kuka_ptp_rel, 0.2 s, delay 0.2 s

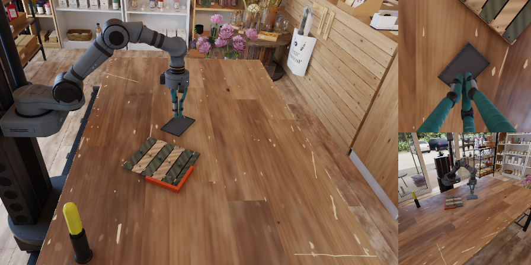R joints 8 -19 37 77 -27 78 -151, 640 38 55, 2 -8 -100, -60 -80 5, 9. Torso joints 585. Base. Camera 624 -1090 802, 9 80 -60, 100 -6 6

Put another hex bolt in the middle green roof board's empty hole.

PTP_REL {A1 -0.96, A2 -2.03, A3 -1.12, A4 5.42, A5 -9.35, A6 -2.21, A7 3.56}
GRIP(8.1)
